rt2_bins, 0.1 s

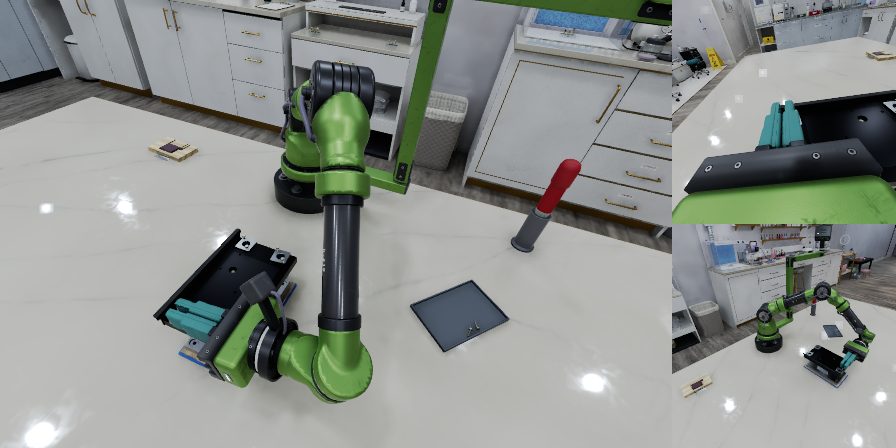R 453 40 117, 1 -99 -16, -100 -1 3, 6. Camera 607 294 500, -70 -25 -67, -38 92 6

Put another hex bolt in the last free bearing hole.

0 128 128 128 128 128 128 255
